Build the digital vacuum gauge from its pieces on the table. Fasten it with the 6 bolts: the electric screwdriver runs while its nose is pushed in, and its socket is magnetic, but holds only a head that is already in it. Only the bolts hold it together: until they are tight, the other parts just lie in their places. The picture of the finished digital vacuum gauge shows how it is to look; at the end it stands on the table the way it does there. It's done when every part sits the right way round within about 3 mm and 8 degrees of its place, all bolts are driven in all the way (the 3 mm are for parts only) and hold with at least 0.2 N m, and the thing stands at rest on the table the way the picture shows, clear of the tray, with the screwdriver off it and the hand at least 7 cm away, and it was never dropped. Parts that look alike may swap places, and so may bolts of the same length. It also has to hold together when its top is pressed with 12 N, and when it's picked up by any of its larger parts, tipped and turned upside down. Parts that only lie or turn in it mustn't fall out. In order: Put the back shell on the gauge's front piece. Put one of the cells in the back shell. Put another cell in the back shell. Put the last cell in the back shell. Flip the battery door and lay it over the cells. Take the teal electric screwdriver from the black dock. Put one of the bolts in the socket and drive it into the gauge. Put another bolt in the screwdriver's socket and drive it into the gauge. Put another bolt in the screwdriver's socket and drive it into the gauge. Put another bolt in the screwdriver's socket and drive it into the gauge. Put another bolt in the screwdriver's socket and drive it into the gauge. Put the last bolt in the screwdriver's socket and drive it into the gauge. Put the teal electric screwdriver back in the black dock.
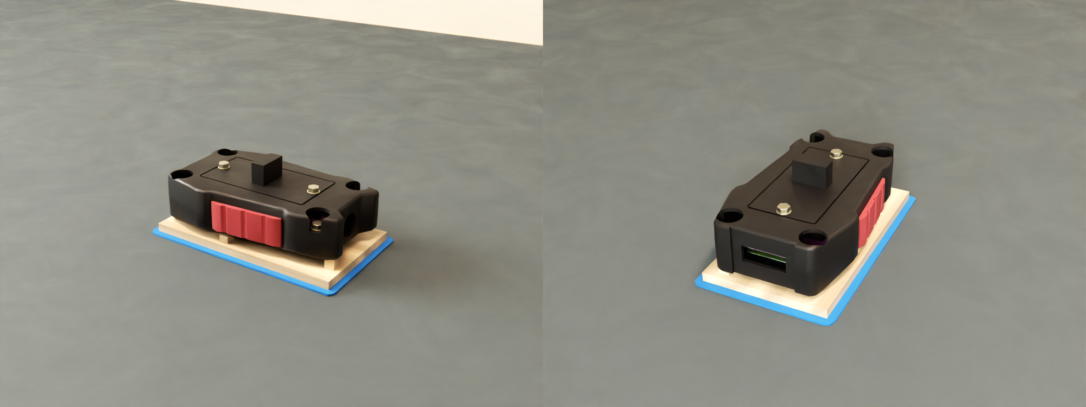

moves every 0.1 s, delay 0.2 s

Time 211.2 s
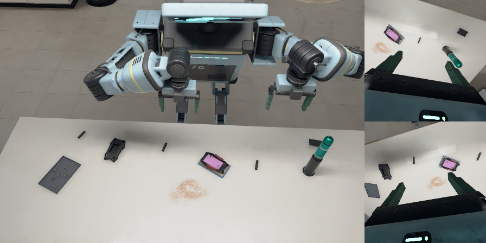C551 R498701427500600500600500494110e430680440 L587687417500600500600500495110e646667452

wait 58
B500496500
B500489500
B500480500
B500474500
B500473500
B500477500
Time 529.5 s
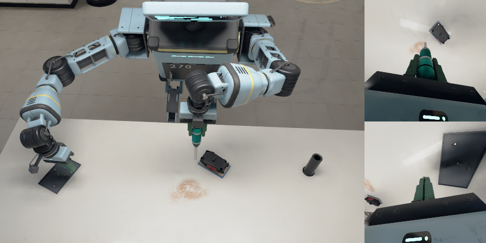C551 R398751396534594497408533522002e378696474 L513700400500600499600500495032e581665430

R556497505486478483500
R556497505485480483500
R556498505483481483500e503513500
R556498503482481483500
R556497501481482483500
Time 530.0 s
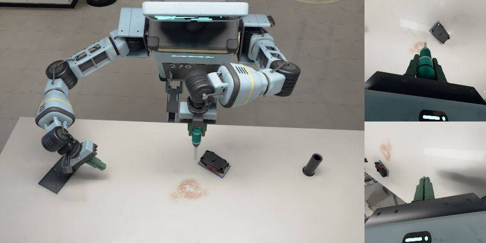C551 R424750397559581496421557478002e379703475 L513700400500600499600500495032e581665430

R555496501480484484500 L500499500
R554495503479486484500
R554494503478487484500
R553494503477488484500
R552495502476489484500
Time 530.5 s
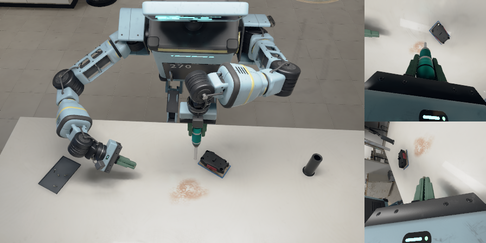C551 R454748398581558495453560435002e384713473 L513700400500600499600500495032e581664430

R552496503476490484500e523529494
R552497503475492484500
R552497502475494484500
R550497502478496485500
R547498502481497488500
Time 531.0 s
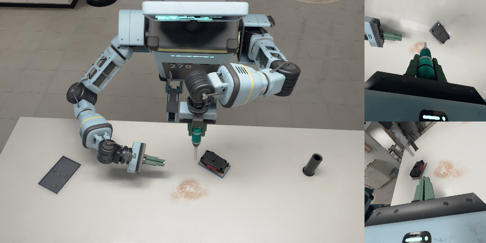C551 R483746399595529495484533407002e395728470 L513700400500600499600500495032e581664430

R540498502486499492500
R534498502492499495500
R524499501496500498500
R514501500
R506501500500500500500
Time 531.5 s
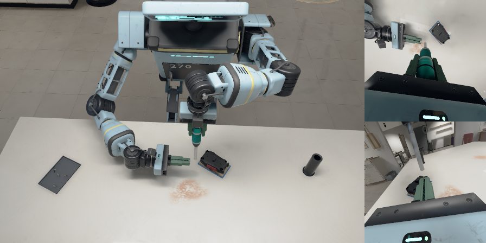C551 R508745400600506494494502400002e412741467 L513700400500600499600500495032e581664430

R502500500
R500499500
hold
hold
hold
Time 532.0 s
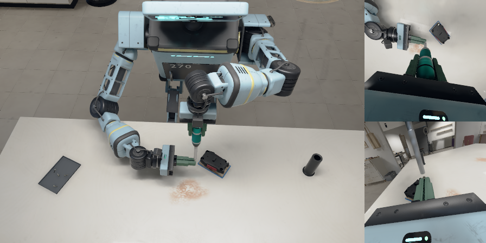C551 R513745400600505495495500400002e415742466 L513700400500600499600500495032e581664430

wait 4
R501498500
R501497500
R501496500
R500496500
R500496500
R500497500
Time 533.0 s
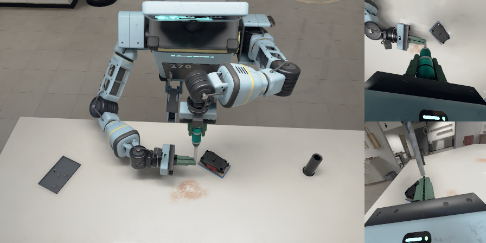C551 R513744400600505495495500400002e415742466 L513700400500600499600500495032e581664430

R500497500
R500495500
R500494500
R500493500
R500492500
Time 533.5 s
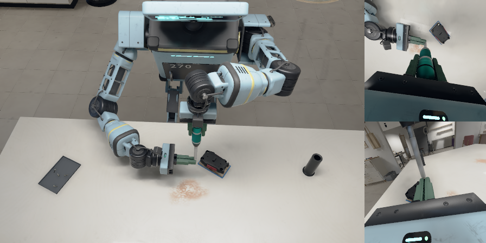C551 R513742400600506495495500400002e414741466 L513700400500600499600500495032e581664430

R501492500
hold
R501497501
R500501500
R500503500
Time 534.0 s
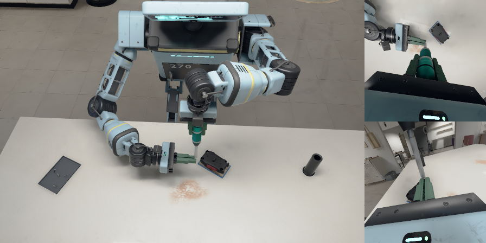C551 R513740400600506495495500400002e413740465 L513698400500600499600500495032e581664430

hold
hold
hold
hold
hold
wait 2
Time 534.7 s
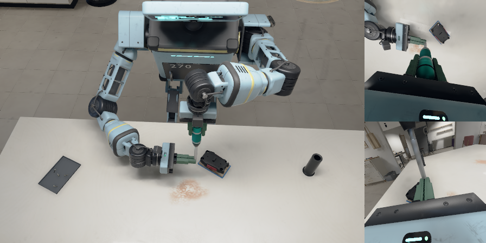C551 R513741400600506495495500400001e414741465 L513699400500600499600500495032e581664430

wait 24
R500500500500500499515
hold
R500499500500500500500
hold
hold
R500500501
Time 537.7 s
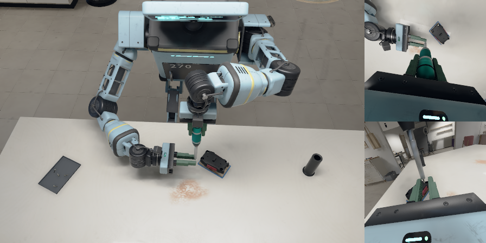C551 R513741400600505495495500400016e414741465 L513700400500600500600500495032e581664430

R500503501
R499506500
R498509500
R498512500
R500514501500499501493 L501499500
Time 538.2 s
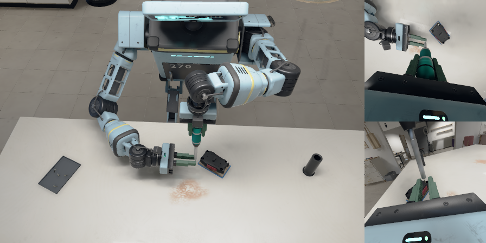C551 R513742400600505495495500400016e414741466 L513700400500600499600500495032e581664430

R507515505500497505500e500496495 L506501500
R515513510499495510491 L512505501e513501501
R526510513499492515500 L521510501
R535508517498489519500 L529513502
R536508518498488520500 L535519503
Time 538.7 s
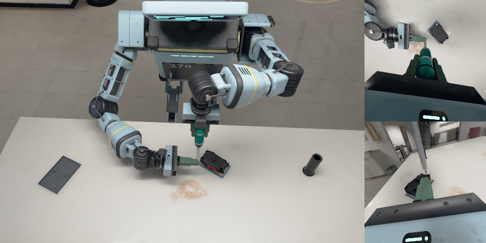C551 R517749402599515500500499400000e415740464 L516701400500600499600500495032e584665430

R531505517498489519500 L538520503
R522503514499492515500 L535520502e534511508
R514502509499495509500e511488486 L530517500
R506501505500497504500 L521513500e519507506
R502502503 L513510501
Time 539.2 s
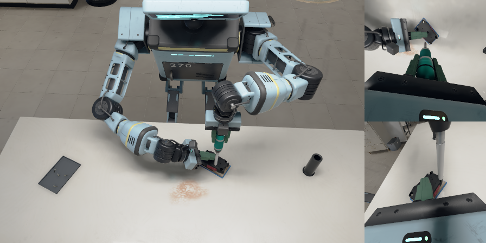C551 R533752410588545517519499402000e424727450 L535712401499600499600500495032e602671433

L505501500
hold
hold
L500499500
hold
hold
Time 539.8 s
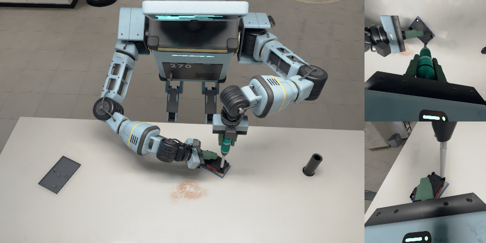C551 R534752411587546518521500402000e426726448 L540716401500600499600500495032e608674435

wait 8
L500501500
L501502499
L501503499
L500503499
L500504500
L500504500
L500503500
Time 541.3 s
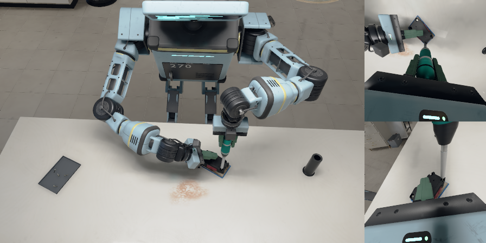C551 R534752411587546518521500402000e426726448 L540717400500600499600500495032e608675435

L500502500
L500501500
L500502500
L500502500
L500502500
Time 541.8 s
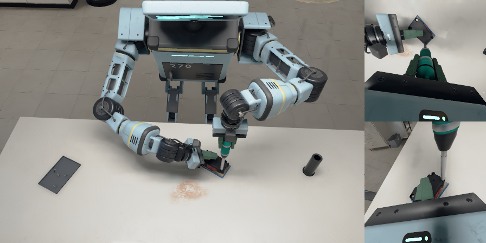C551 R534752411587546518521500402000e426726448 L540719400500600499600500495032e608676434

L500502500
L500502500
L500502501
L500502501
hold
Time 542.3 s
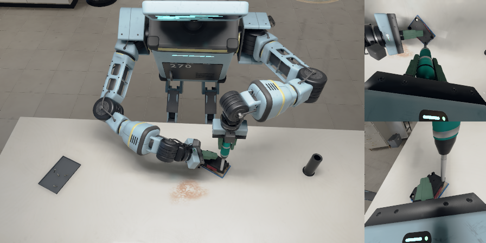C551 R534752411587546518521500402000e426726448 L540721400500600499600500495032e608677434

L500499500
hold
hold
hold
hold
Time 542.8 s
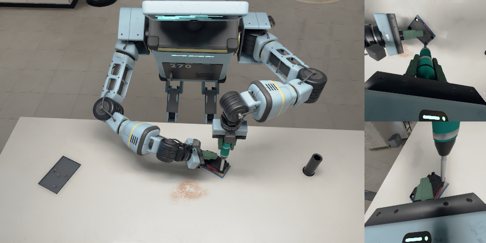C551 R534752411587546518521500402000e426726448 L540721400500600499600500495032e608677434

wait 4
R500502500 L500501500
R500504500 L500503500
R500506500 L500505500
R500506500 L500506500
R500506500
R500507500
R500508500 L501504500
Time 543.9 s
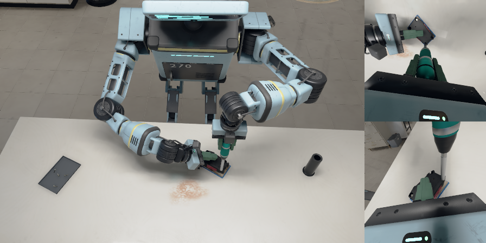C551 R534754411587546518521500402000e426727449 L539722400500600499600500495032e608677434

L501505500
R500507500
hold
L500505499
hold
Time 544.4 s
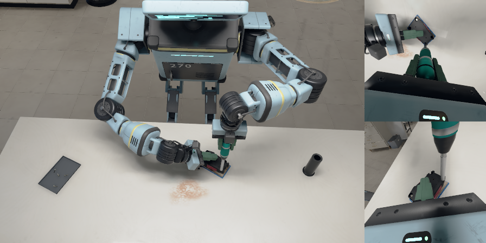C551 R534754411587545518521500402000e426727449 L540722401500600499600500495032e608677434

hold
L501505500
hold
hold
hold
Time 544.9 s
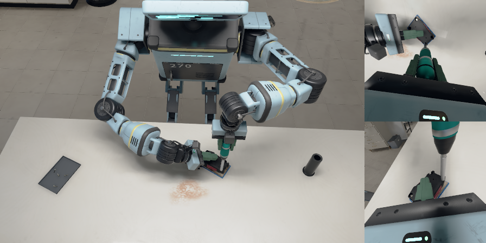C551 R534754411587545518521500402000e426727449 L539722400500600499600500495032e608678434

L500505499
hold
hold
L501505500
hold
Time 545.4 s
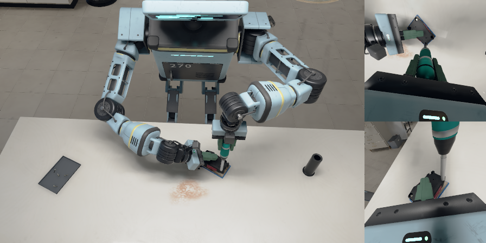C551 R534754411587545518521500402000e426727449 L539722400500600499600500495032e608678434

hold
L500505499
hold
hold
L501505500
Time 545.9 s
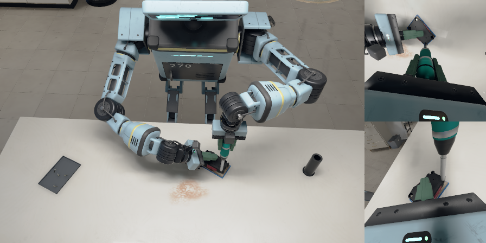C551 R534754411587545518521500402000e426727449 L540723400500600499600500495032e608678434

hold
hold
L500506499
hold
hold
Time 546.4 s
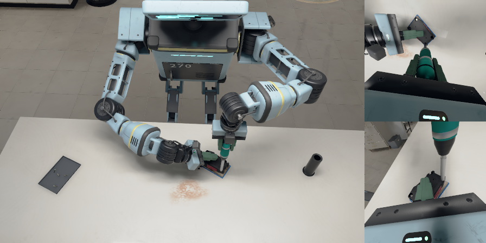C551 R534754411587545518521500402000e426727449 L540723401500600499600500495032e608678434

hold
hold
hold
hold
hold
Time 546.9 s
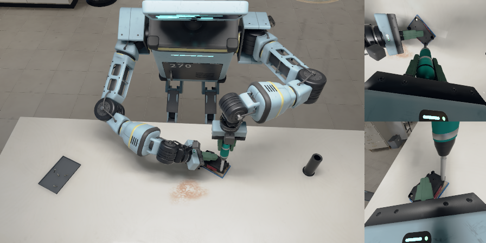C551 R534754411587545518521500402000e426727449 L539723400500600499600500495032e608678434

L501505500
hold
hold
L500506500
hold
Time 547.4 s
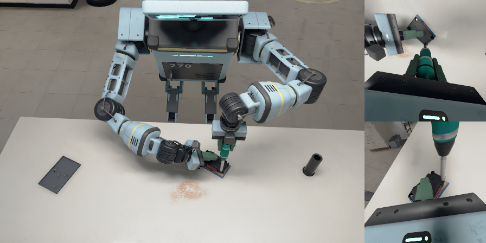C551 R534754411587545518521500402000e426727449 L540723400500600499600500495032e608678434

hold
hold
L501505499
hold
Re511526514 Le475593495
L500503500
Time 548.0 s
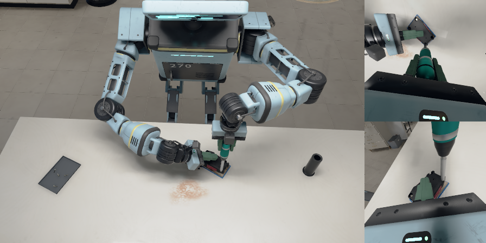C551 R534754411587545518521500402000e426727449 L539723400500600499600500495032e608678434

R499507500 L503502499e484565499
L505498498
L502494499e502497501
L500491500
L500488500e502485499
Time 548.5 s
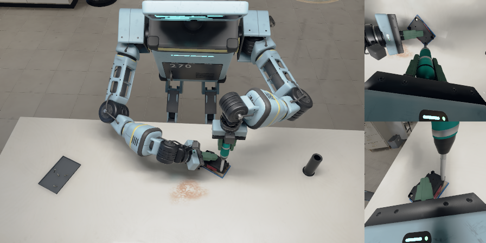C551 R534754411587545518521500402000e429734452 L540722400500600499600500495032e602699433

L499493500
L500496499
hold
hold
hold
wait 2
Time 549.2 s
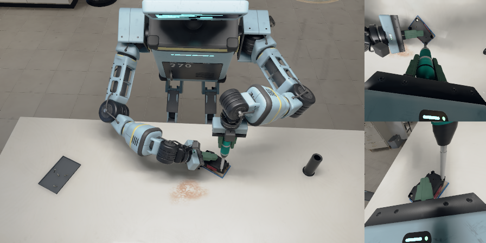C551 R534754411587545518521500402000e429733453 L539719400500600499600500495032e603694432

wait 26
R498506501 L500497499e502494499
R497503500 L500493499
R492497499 L498484499e501480499
R485490497500500502514 L493475499e499467499
R475485495500501502507 L487469500e493460498
R466487495502501504506 L480467501e485460497
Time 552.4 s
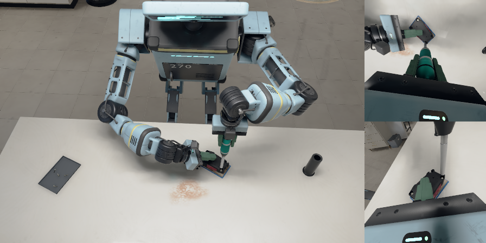C551 R532753411587546518521500402000e428734452 L539714400500600499600500495032e603690432

R459491496503502506500 L471470499e477461497
R455496497504503509500 L464479498e471464498
R451500497504504511500e469485506 L461487499e468467499
R449505497505505512500 L462496500e468474500
R447507497505505512500 L470499500
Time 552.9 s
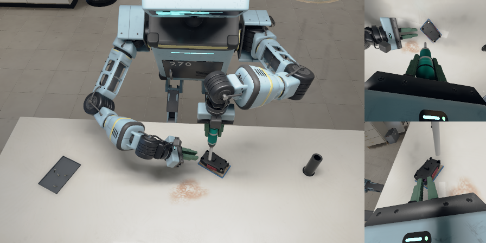C551 R514748409583553517517506402012e415725455 L527701400500600499600500495032e593669431

R447500494504505512500 L479493500
R447504496504506512500 L490497500e491495500
R448505496504506512500
R447504496504506513500
R448504497504507513500
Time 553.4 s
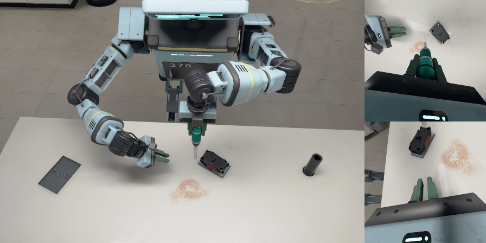C551 R483751407570570514503517402012e400719460 L513699400500600499600500495032e581662431

R448503496503507512500
R448503495503507512500
R447503496502507512500
R446502497502507512500
R446503498502508512500
